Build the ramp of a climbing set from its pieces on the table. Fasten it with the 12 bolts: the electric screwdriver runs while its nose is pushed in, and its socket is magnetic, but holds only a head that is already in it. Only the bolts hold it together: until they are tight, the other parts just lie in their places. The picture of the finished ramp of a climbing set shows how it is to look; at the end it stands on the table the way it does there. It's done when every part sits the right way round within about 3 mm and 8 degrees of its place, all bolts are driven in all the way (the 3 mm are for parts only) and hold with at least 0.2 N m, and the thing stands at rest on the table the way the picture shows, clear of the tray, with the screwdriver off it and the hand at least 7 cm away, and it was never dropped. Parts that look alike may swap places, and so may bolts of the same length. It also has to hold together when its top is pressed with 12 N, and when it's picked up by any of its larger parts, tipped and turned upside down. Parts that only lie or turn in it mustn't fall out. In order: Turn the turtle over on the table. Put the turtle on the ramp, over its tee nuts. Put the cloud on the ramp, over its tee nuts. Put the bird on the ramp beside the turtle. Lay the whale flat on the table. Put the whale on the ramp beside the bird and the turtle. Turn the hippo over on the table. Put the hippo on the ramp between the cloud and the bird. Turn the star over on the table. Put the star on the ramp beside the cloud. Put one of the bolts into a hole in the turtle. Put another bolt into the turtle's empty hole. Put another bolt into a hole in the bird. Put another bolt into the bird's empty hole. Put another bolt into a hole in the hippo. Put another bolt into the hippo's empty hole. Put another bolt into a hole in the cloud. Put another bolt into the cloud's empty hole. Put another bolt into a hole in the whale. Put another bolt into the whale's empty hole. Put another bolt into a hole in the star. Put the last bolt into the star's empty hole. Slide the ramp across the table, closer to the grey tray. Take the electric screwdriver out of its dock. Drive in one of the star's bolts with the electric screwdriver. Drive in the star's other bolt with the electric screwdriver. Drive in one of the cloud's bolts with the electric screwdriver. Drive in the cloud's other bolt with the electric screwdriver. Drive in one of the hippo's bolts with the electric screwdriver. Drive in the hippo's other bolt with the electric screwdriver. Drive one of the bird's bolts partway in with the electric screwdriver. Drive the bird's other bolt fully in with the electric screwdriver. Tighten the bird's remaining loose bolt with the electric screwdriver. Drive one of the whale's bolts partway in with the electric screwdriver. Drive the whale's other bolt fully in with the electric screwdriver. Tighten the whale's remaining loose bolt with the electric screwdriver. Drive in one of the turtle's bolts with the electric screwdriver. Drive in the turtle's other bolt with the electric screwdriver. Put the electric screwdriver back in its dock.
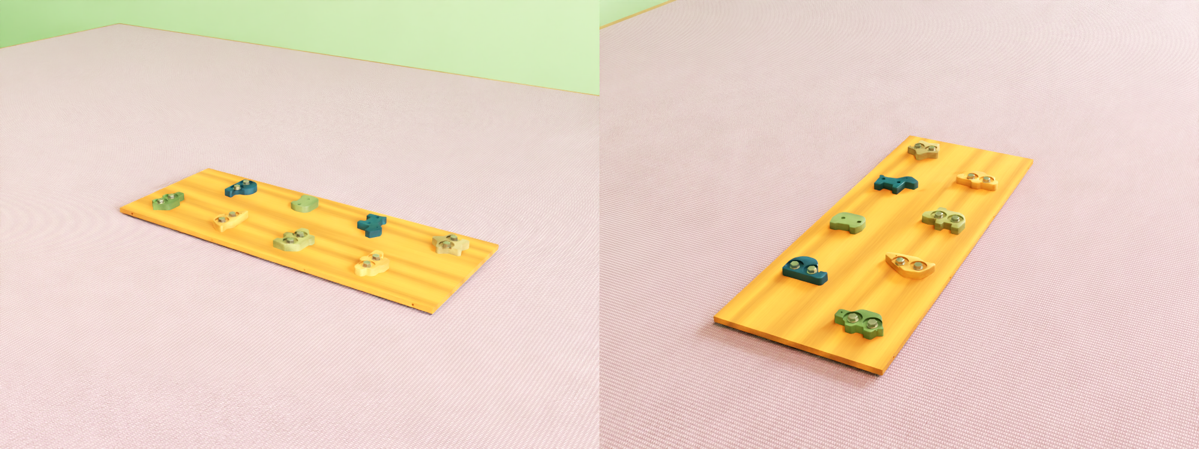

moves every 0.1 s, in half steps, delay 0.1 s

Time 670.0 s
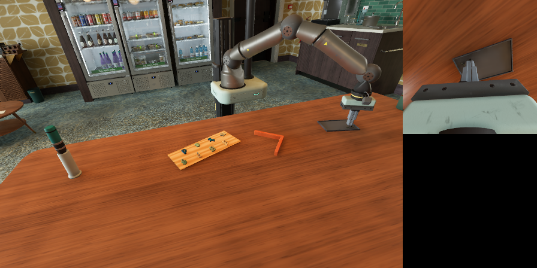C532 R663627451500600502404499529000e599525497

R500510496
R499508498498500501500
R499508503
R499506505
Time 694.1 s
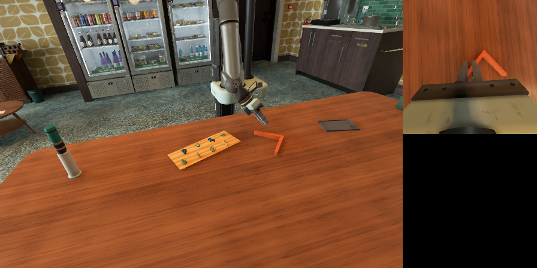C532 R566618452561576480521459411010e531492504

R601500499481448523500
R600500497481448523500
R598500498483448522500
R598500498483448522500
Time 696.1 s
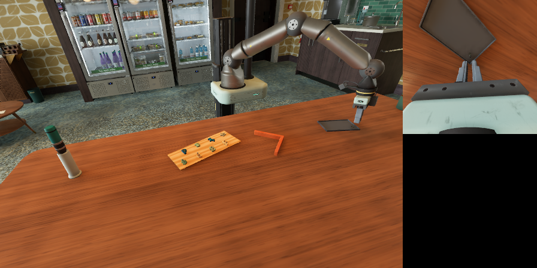C532 R670624450506600495571499570010e608523507

hold
hold
hold
hold
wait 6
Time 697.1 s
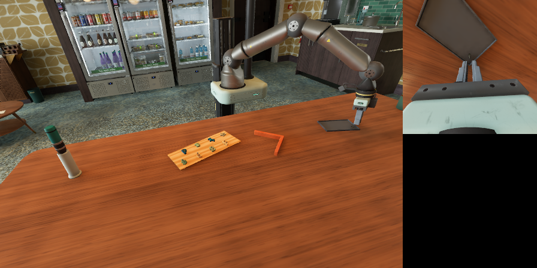C532 R670625450506600495570500571010e608524507

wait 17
R492506507
R484514516
R483518519
R486520515
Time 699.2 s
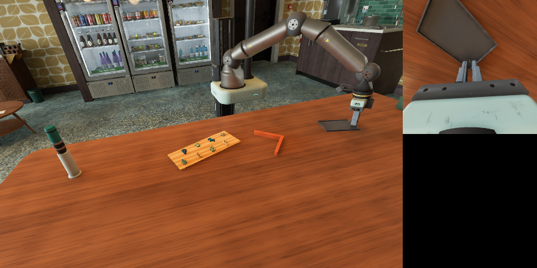C532 R668627451506600495570500571010e608523508

R490520510
R496514505
R501510502
R500508500
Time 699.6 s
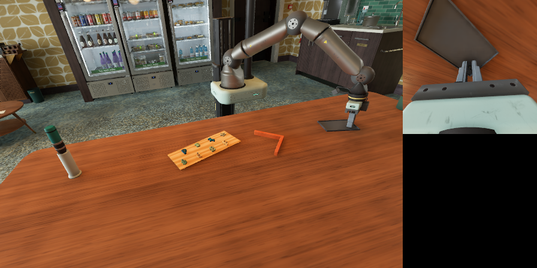C532 R666630454506600495570500571010e608522508

hold
hold
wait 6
R500502500500500500497
hold
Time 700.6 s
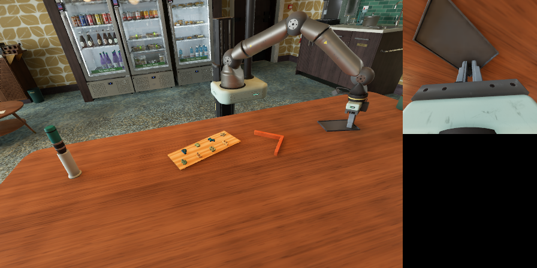C532 R666631454506600495570499571010e608522508

hold
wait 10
R500500500500500500497
R500488500
R500472500
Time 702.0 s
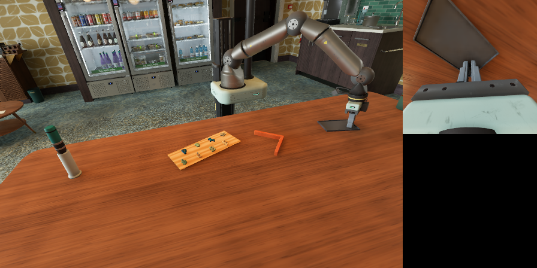C532 R666631454506600495570499571006e608522508

R499454498
R489446497501506497500
R459456496505520493500
R427472498511534487500e448444498
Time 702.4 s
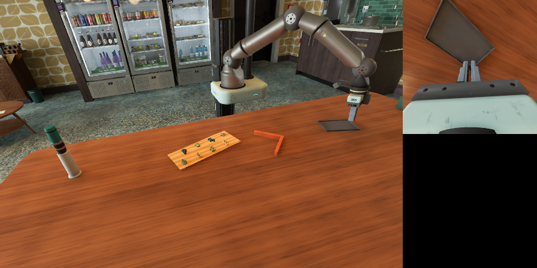C532 R665622454507600494572499570006e605517510

R409488495513544483500
R403496496514548480500
R401498497517548481500
R401496497517548481500
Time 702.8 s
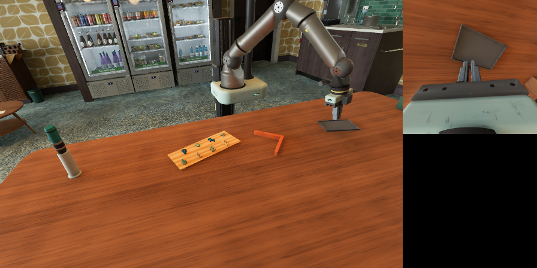C532 R644619453520598500590481539006e591505508

R400496498517548481500
R397496497518548483500
R397494497519550482500
R399494496519550482500
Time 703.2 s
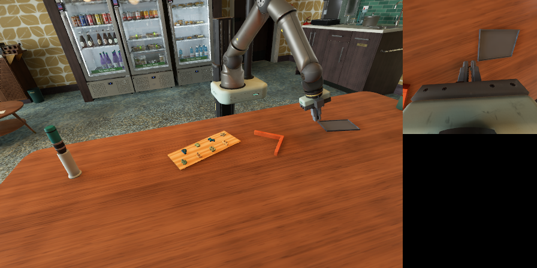C532 R622618453534594502594466501006e573497504

R400494498519550482500
R401494497521550481500
R401496497520550479500e426492497
R402498494520550479500
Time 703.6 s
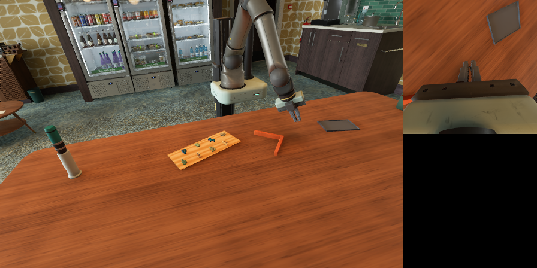C532 R602617452547588500583456465006e554493503

R400500495520550479500
R400502495522550478500
R402502499522550478500
R404500498521550476500
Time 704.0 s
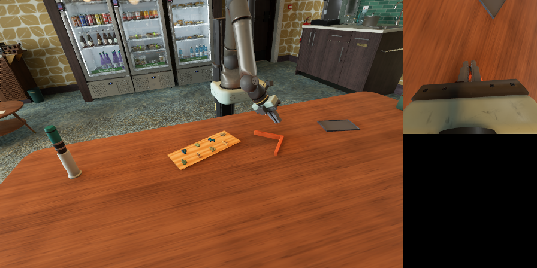C532 R578616451561579492550454427006e538493502

R403498496520550475500
R402496494522548474500
R401496497521548472500
R401498500521546472500
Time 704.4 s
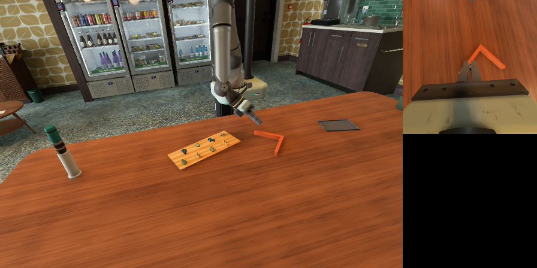C532 R556616450570568479509462408006e524494503

R399496501520546470500
R401496500518546471500
R401496500517544469500
R402500499516542468500
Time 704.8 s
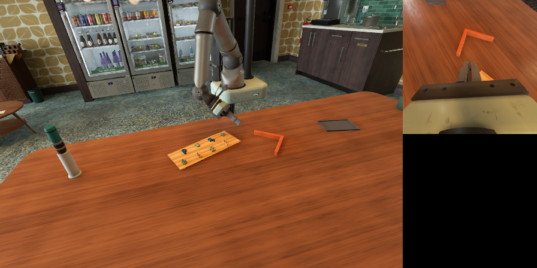C532 R534615450573556462469478407006e510498504

R407504499514538469500
R417508497511530471500
R435518496504520475500
R451526496498510480500
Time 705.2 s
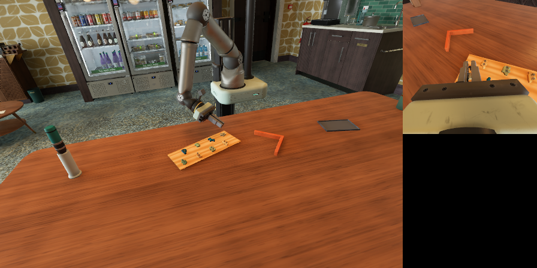C532 R515616450573543448443497418006e496506505

R464526498495504487500
R474524499493502492500
R487514501
R497504499
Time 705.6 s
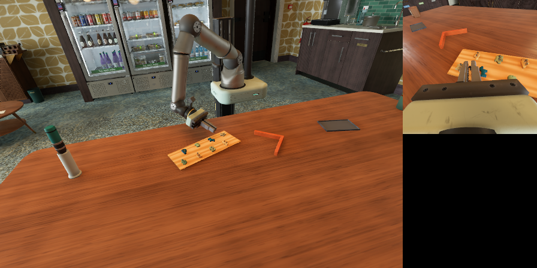C532 R508621449575535444440500420006e487516504

hold
hold
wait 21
R503500501
R512500505
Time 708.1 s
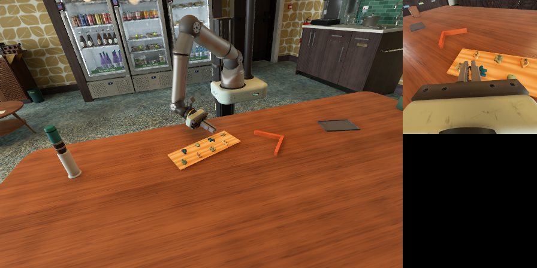C532 R507621449575535444440499420006e486517504

R523502508
R530504512
R533504513
R530504512
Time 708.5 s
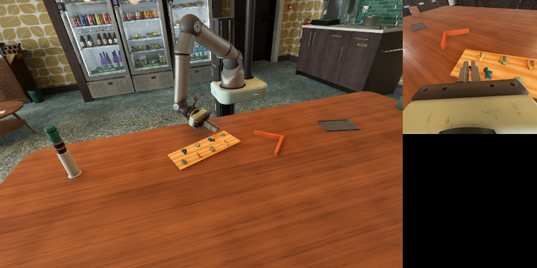C532 R512622451575535444440499420006e487516504

R525508511
R514512508
R505512501
hold
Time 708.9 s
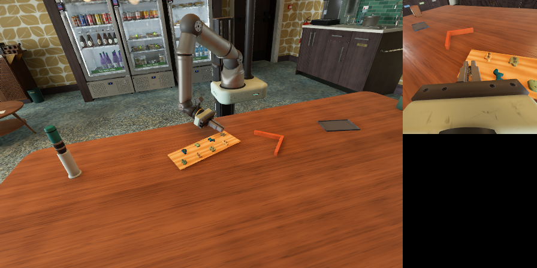C532 R517624453575535444440499420006e488516503

R500502500
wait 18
R499502503
R499504503
R500504500
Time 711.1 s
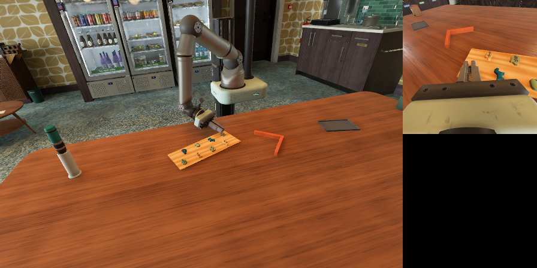C532 R517625453575535444440499420006e487517503

R499506498
R500506500
R500504500
hold
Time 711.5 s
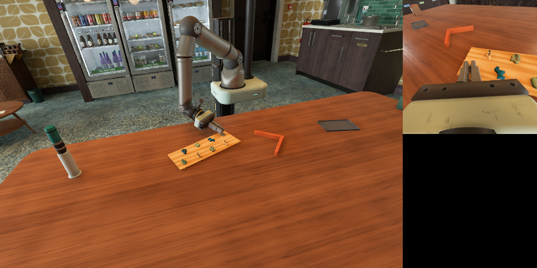C532 R517626453575535444440499420006e487518502

hold
hold
hold
hold
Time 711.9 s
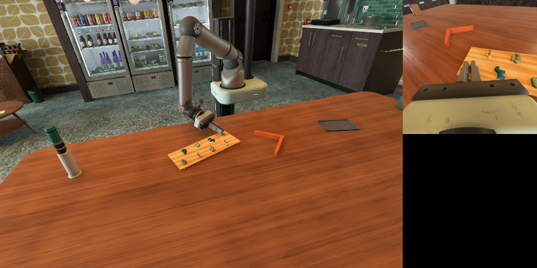C532 R517626453575535444440499420006e487518502

hold
hold
hold
hold
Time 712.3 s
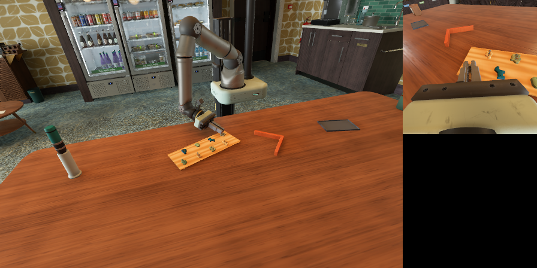C532 R517626453575535444440499420006e487518502

hold
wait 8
R500502500502500499500
R501504497
R501504497502502499500
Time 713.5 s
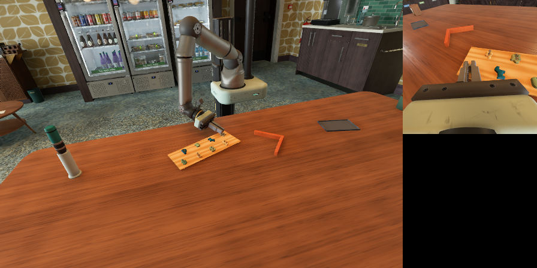C532 R517626453575535444440500420006e487518502

hold
hold
R500500500
hold
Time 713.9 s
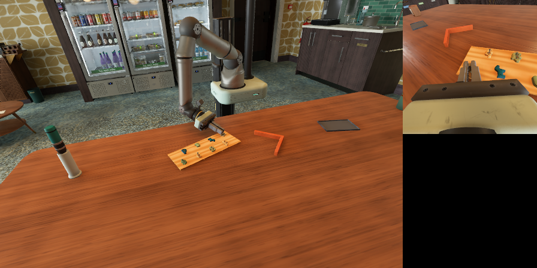C532 R517626453575535444440501420006e487518502

hold
hold
R500500500500500500506
hold
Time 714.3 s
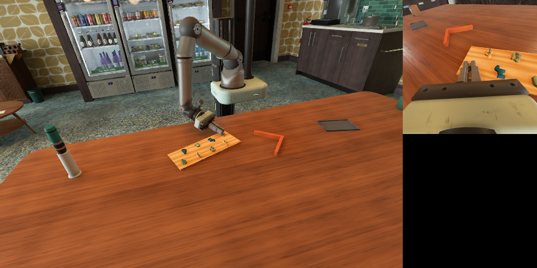C532 R517626453575535444440501420006e487518502

hold
hold
hold
hold
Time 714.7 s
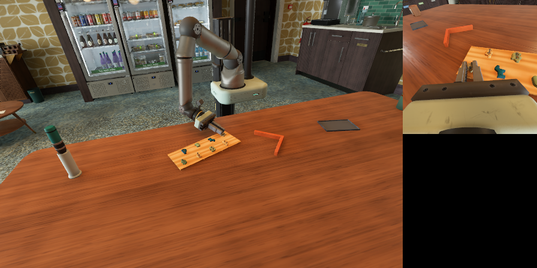C532 R517626453575535444440501420012e487518502

hold
hold
hold
hold
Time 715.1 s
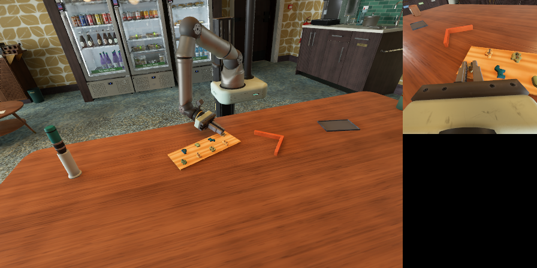C532 R517626453575535444440501420012e487518502

hold
hold
hold
hold
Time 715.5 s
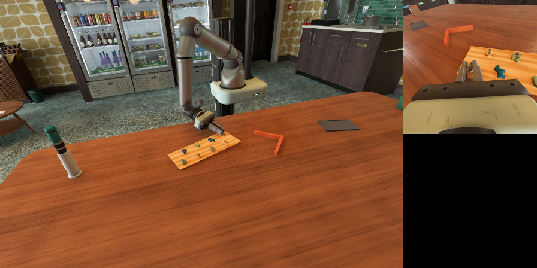C532 R517626453575535444440501420012e487518502

hold
hold
hold
hold
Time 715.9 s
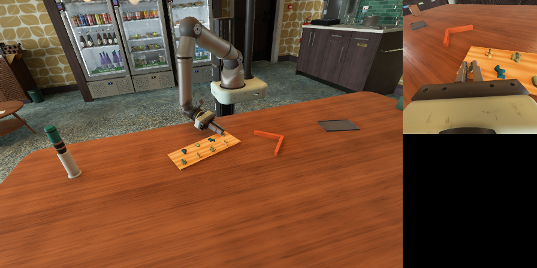C532 R517626453575535444440501420012e487518502

hold
hold
hold
hold
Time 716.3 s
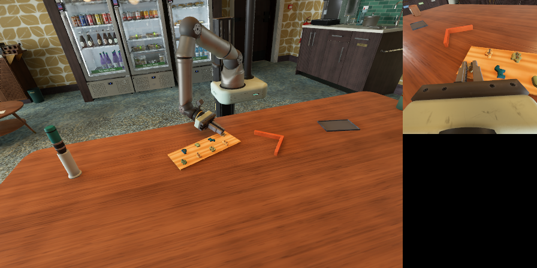C532 R517626453575535444440501420012e487518502

hold
hold
hold
hold
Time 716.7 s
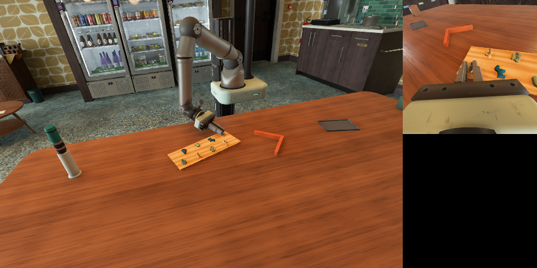C532 R517626453575535444440501420012e487518502

hold
hold
hold
hold
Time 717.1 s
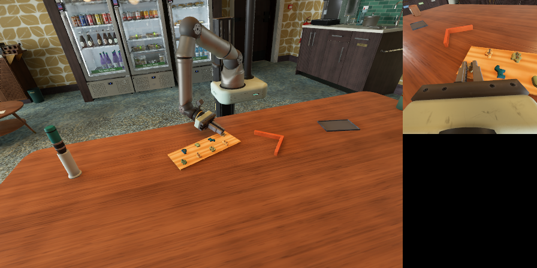C532 R517626453575535444440501420012e487518502

hold
hold
hold
hold
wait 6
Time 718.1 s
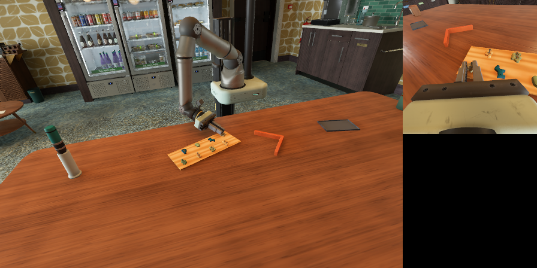C532 R517626453575535444440501420012e487518502

hold
hold
hold
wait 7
R498496501
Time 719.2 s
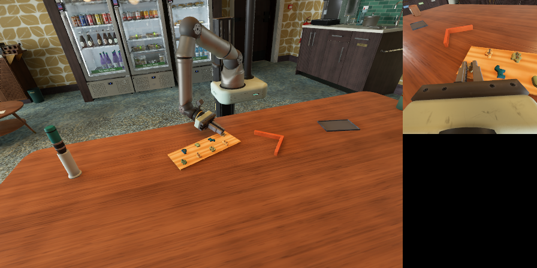C532 R517626453575535444440501420012e487518502

R496490505501500502500
R491480508503500505500
R489468509509500511500
R489462509513500518500
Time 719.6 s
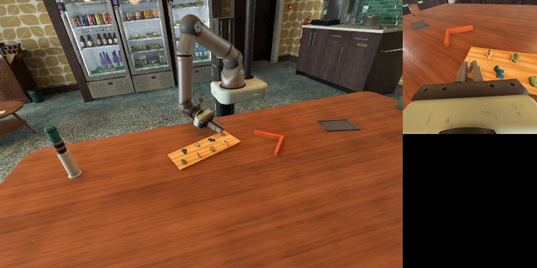C532 R516624454574537444440500420012e488515503

R491466505513498518500
R493476504511500515500
R497488502507500508500
hold
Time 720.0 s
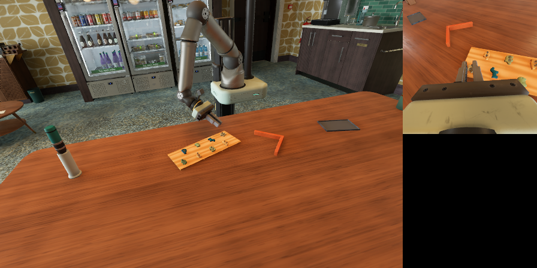C532 R514617455570549448440500420012e497503508

R499500498
hold
hold
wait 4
B500494500
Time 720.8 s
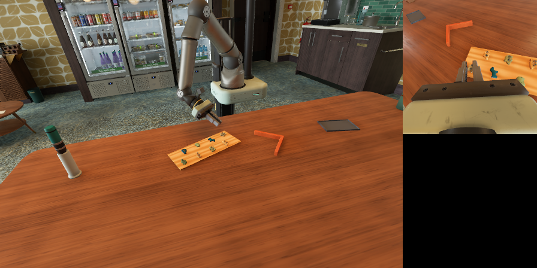C532 R514616455569552449440501420012e498502508

B501482500
B501468500
B500456500
B500447500
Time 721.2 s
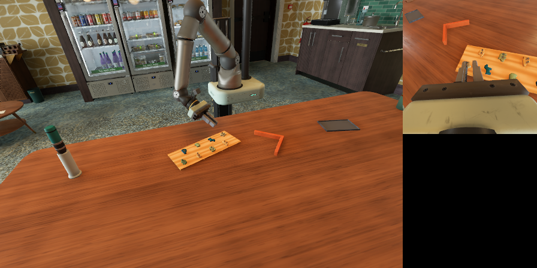C532 R507616453568552449440501420012e491502506

B500441500
B501440500
B501443500
B500451500
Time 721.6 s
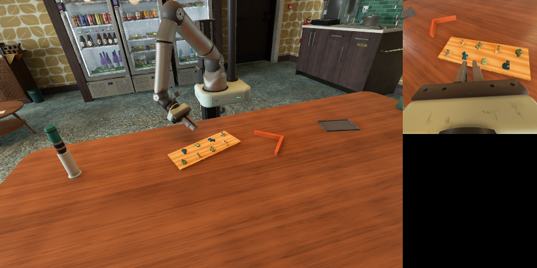C532 R482616448569552449440501420012e466502500

B500461500
B500473499
B500487499
hold
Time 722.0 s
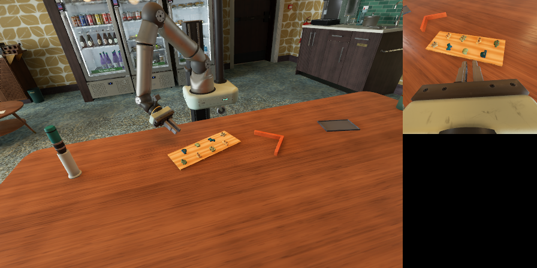C532 R464616444569552449440501420012e449502496

hold
hold
hold
hold
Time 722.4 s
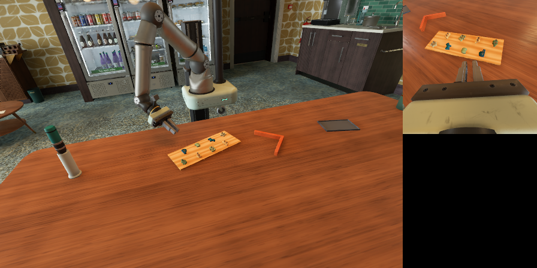C532 R464616444569552449440501420012e448502496

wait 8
R500500500500500500525
R505500497499494510500
R513500495500486523500
R524500490500476539500
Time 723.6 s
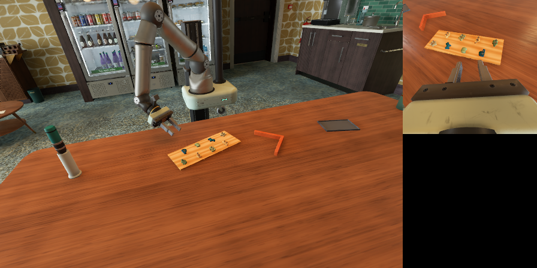C532 R464616444568553450441498419037e449502496

R532502484498464552500
R537500481499456558500
R537500481500452560500
R538500482502448559500
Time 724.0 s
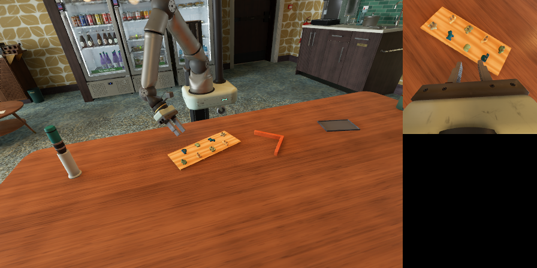C532 R471617440555576465468481407037e464493496

R541500483505446557500
R541500483509444555500
R538500482510442552500
R534510483511446547500
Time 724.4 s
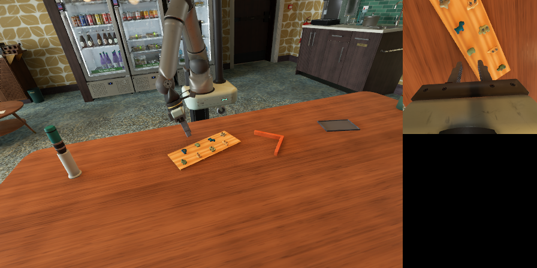C532 R479617437528595485517480404037e484489495

R531526486514452540500
R521536492512468528500
R510536497505486513500
R500524500
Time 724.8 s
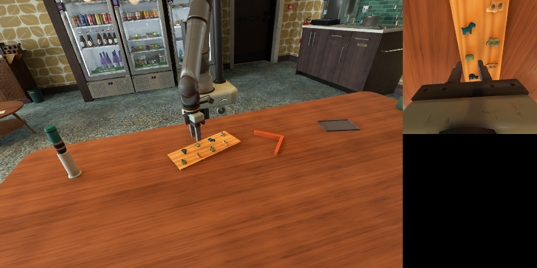C532 R486621434502600499553498415037e502494490

R501510502
R501500502500500500500
hold
hold
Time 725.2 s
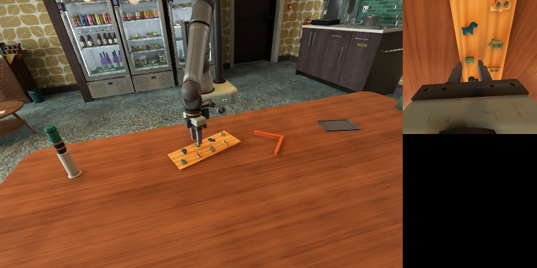C532 R486624434500600499554499416037e503495488

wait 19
R500504500
R501514502
R501524502500502500500
R501522502
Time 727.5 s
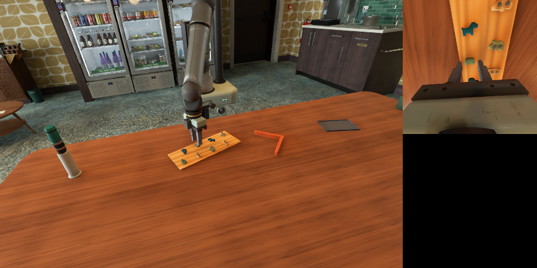C532 R486626434500600499554499416037e503496487

R500514500
R498510501
R498508501
R500504500
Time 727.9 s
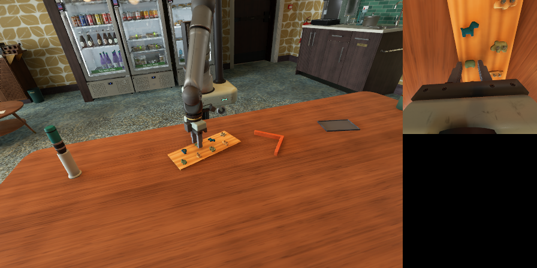C532 R486630434500600499553499415037e503498485

hold
hold
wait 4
R500500500500500500492
hold
